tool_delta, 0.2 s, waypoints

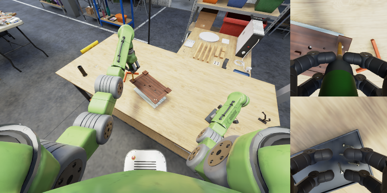R 539 743 266, 4 99 -14, -95 0 -33, 14, tips 18 -15 130, 18 15 130, -18 15 131, -18 -15 131. L -97 521 567, 2 100 0, -83 2 56, 8, tips 19 13 129, 18 -12 130, -18 -8 129, -18 11 129. Base. Camera 764, 0 84 54, 100 0 0

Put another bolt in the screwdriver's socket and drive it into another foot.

R500500500500500500499t500500500i500500500m500500500r500500500 L501500502500500500492t500487490i501524480m501518488r501476480 B500500500
